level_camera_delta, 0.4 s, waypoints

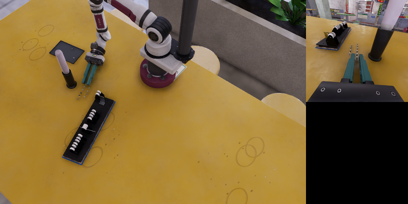R -307 1100 777, -30 31 -90, -95 0 31, 13. Camera 1875, 0 85 52, 100 0 0

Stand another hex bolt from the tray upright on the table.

R514449517513479522500
